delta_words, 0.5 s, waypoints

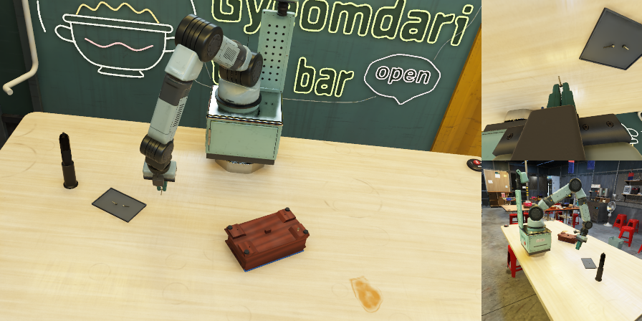R -153 1070 1221, 2 94 35, -100 0 4, 6. Camera 1917, 6 61 79, 100 -9 0

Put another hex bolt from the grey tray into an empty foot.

R right 109 up 19 near 23 tipaway 16 ccw 28 tipleft 3 close 6
